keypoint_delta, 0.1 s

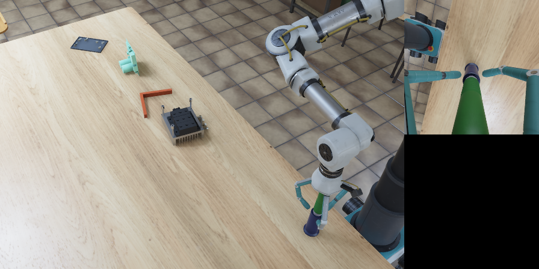R 352 1057 695, 4 100 -2, -93 3 -37, 52, tips 0 -31 177, 28 16 180, -28 16 181. Base. Camera 1141, 1 72 69, 100 -1 0

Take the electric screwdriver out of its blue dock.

R500507500452501481547498519t500523483i473484479m528484479 B500500500
